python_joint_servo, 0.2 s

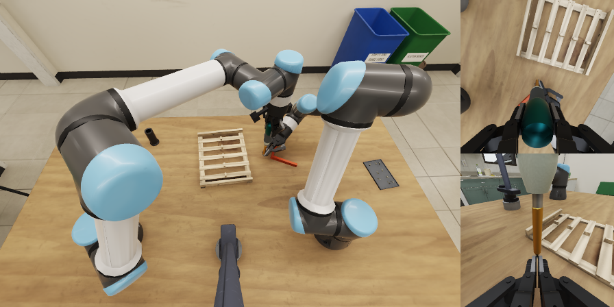R joints -7 27 113 78 56 17, 411 -193 63, -65 65 -39, 71 71 0, 2. L joints 49 26 72 97 90 -20, 395 -177 254, -1 1 -100, 94 35 0, 37. Camera -91 -2 850, 53 -2 -85, -3 -100 0
right.servo_j([-0.131, 0.470, 1.965, 1.361, 0.972, 0.293])
right.gripper.move(0.002)
left.servo_j([0.863, 0.447, 1.255, 1.697, 1.574, -0.347])
left.gripper.move(0.037)

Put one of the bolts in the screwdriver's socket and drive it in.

right.servo_j([-0.131, 0.470, 1.964, 1.356, 0.971, 0.291])
right.gripper.move(0.000)
left.servo_j([0.863, 0.447, 1.255, 1.697, 1.574, -0.306])
left.gripper.move(0.027)
